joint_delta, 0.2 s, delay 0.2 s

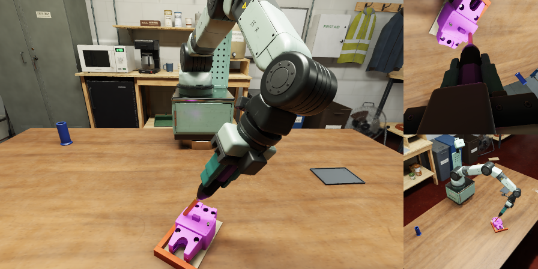R joints -13 60 -4 65 -19 77 2, 553 -4 947, -26 -42 -87, 33 -89 33, 32. Camera 877 -56 1187, -91 6 -41, 5 100 3

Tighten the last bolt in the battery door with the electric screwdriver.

R500495500496500509497468
